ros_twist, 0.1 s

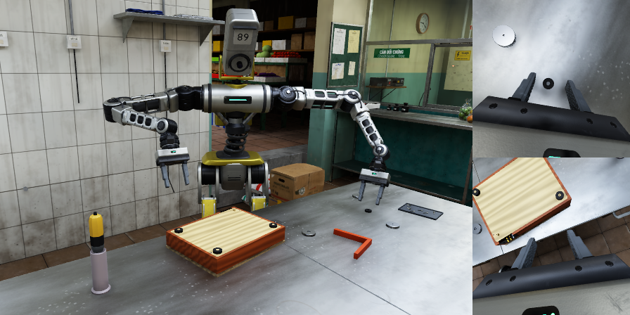R 441 -248 173, 47 18 -86, 35 -94 0, 61. L 337 521 51, 36 -34 -87, -69 -73 0, 60. Base. Camera 1701 -193 587, -96 12 -25, 11 99 2

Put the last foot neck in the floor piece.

right_twist: {linear: {x: 0.000, y: 0.000, z: 0.000}, angular: {x: 0.00, y: 0.00, z: 0.00}}
right_gripper: {position: 0.061}
left_twist: {linear: {x: 0.008, y: -0.006, z: -0.060}, angular: {x: 0.00, y: 0.00, z: 0.00}}
left_gripper: {position: 0.043}
cmd_vel: {linear: {x: 0.000, y: 0.000}, angular: {z: 0.00}}
